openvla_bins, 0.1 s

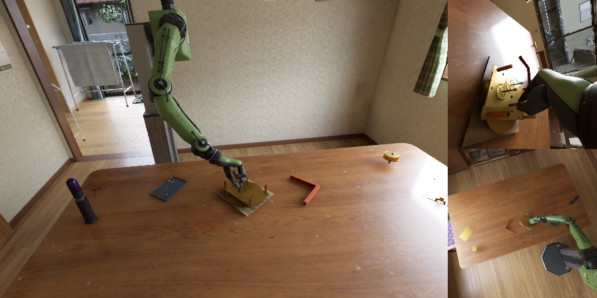R 61 146 961, 30 95 -3, 94 -29 18, 0, tips 15 41 124, 16 53 125, 6 44 70, -10 41 62. Base. Camera 1440, -6 -86 -51

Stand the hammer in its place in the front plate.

128 128 128 128 130 129 1 128 128 128 128 128 128 128 128 128 128 128 128 128 128 128
